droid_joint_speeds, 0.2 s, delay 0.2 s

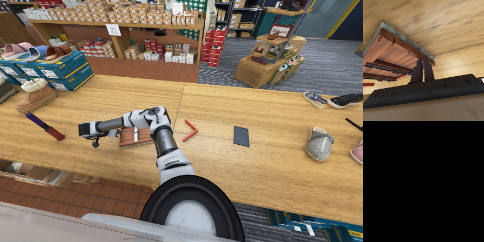R joints -21 79 -102 80 -129 90 113, 632 490 44, 54 -8 -84, 11 99 -2, 6. Torso joints 673. Base. Head 9 50. Camera 246 12 700, 64 10 -77, 16 -99 0

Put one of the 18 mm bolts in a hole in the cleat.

[0.00, 0.00, 0.00, 0.00, 0.00, 0.00, 0.00, 0.81, 0.000, 0.000, 0.000, 0.00, 0.00, 0.00]
